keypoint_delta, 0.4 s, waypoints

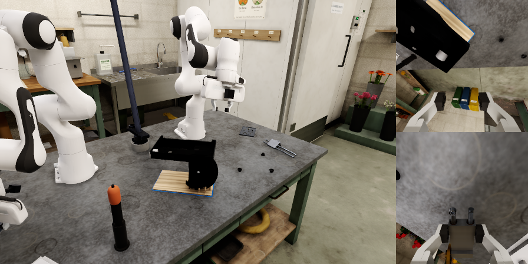R -627 579 562, -11 99 6, 99 12 -8, 37. L 104 310 943, -10 96 -27, 86 22 45, 49. Camera 649, 1 41 91, 100 -2 0

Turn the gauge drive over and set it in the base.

R558452492554495557481486560 L455497476461472411456447456
